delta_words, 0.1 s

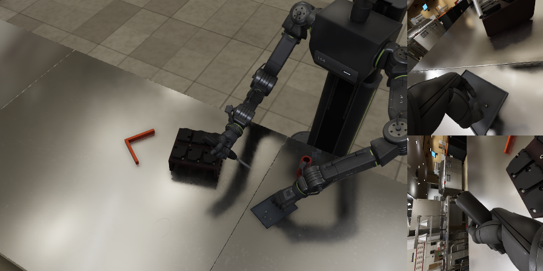R 49 1101 841, -6 -25 -97, -76 64 -12, 0, tips 30 55 85, 16 30 60, 4 28 59, -7 25 56, -18 25 53. L 286 1306 783, 10 98 17, 97 -14 21, 3, tips 15 -28 90, 15 -51 92, 5 -37 62, -8 -34 55, -18 -32 50. Base. Camera 1326, 0 76 65, 100 0 0

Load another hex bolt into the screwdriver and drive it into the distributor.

R up 1 tipaway 0t498504497i501508487m500509489r498512488l500510484 L left 1 down 2 near 1 cw 13 tipleft 2 close 1t500500500i500501500m500500500r500500500l500500499 B500500500
